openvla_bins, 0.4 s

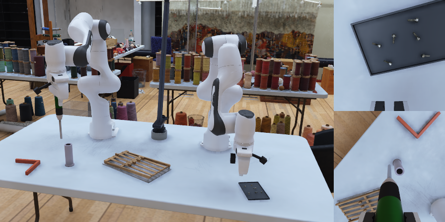R -510 -42 1631, -2 96 29, -54 -26 80, 32. L 338 278 1577, -2 95 30, -14 29 -95, 11. Camera 808, 2 -95 -30

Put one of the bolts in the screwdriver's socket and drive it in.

128 128 128 128 128 128 1 168 146 123 128 128 128 34
